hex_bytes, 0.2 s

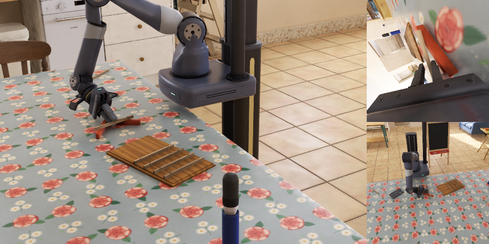R -274 740 1751, 58 43 -70, -28 90 32, 19. Base. Camera 773, -1 40 92, 100 3 0

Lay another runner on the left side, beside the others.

8067FC7F77347EE80ED0C800800800
